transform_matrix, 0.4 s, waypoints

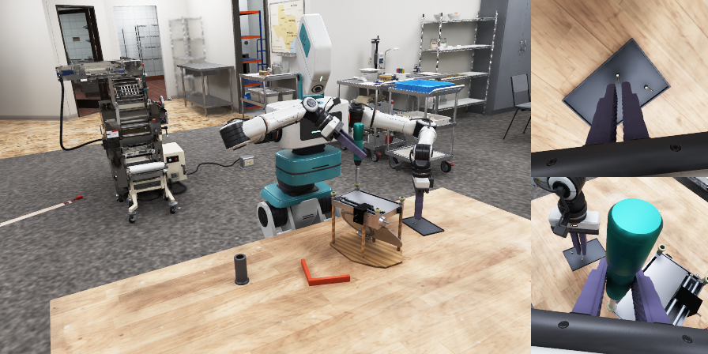R 410 -3 324, 54 54 -64, 71 -71 0, 31. L 469 234 43, 1 0 -100, -76 64 0, 8. Base. Camera 1533 -942 768, -85 41 -34, 45 89 -5
right matrix: 0.453 0.707 0.543 0.410 0.451 -0.707 0.544 -0.003 0.769 -0.001 -0.639 0.324; gripper: 0.031
left matrix: -0.645 -0.764 0.006 0.469 -0.764 0.645 0.002 0.234 -0.005 -0.003 -1.000 0.043; gripper: 0.008
base: 0.000 0.000 0.000

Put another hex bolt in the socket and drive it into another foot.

right matrix: 0.452 0.706 0.545 0.413 0.451 -0.708 0.544 -0.003 0.770 0.000 -0.638 0.326; gripper: 0.000
left gripper: 0.009
